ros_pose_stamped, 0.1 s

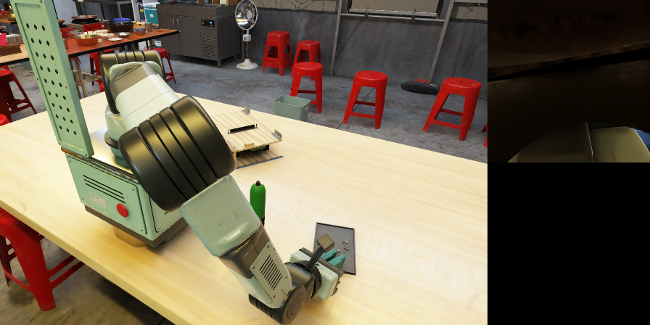R 105 -461 22, 92 -19 -35, 20 98 -1, 11. Camera -430 -567 579, 72 46 -51, 54 -84 -1
pose: {position: {x: 0.1046, y: -0.4612, z: 0.0224}, orientation: {x: 0.082, y: 0.818, z: -0.060, w: 0.566}}
gripper: {position: 0.0107}

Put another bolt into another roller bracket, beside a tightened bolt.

pose: {position: {x: 0.1048, y: -0.4601, z: 0.0214}, orientation: {x: 0.086, y: 0.818, z: -0.062, w: 0.566}}
gripper: {position: 0.0000}
